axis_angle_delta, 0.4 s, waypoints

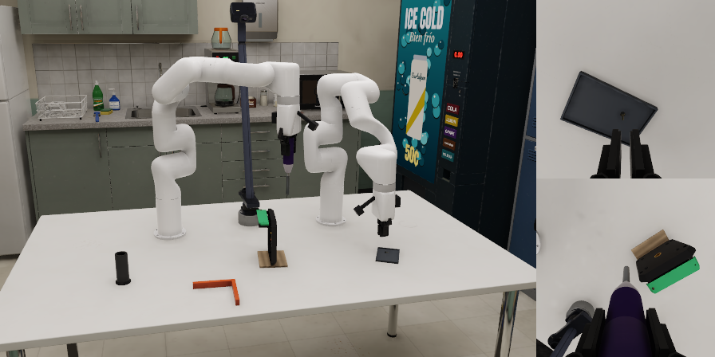R 307 76 385, 0 2 -100, 75 -66 -1, 35. L 408 399 96, -2 5 -100, -100 0 2, 8. Camera 1999 -380 785, -94 21 -28, 22 98 0

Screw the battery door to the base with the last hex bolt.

right position: 0.0 0.0 0.1; gripper: 0.0
left position: 0.0 3.0 -3.9; rotation: 0.98 -0.19 0.08 5.2; gripper: 0.9
